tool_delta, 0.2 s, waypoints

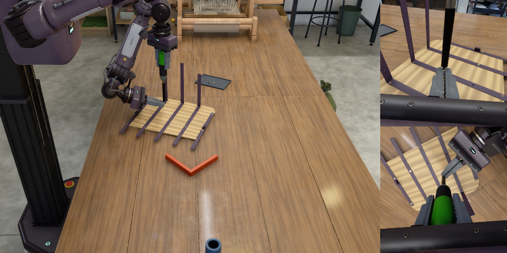R -101 663 1372, 0 100 -1, -78 0 63, 30. L -115 834 1369, 94 33 6, 6 0 -100, 2. Base. Camera 1655, 0 57 82, 100 0 0

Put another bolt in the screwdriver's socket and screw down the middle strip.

R500500499500499500470 L499500500500500500508 B500500500
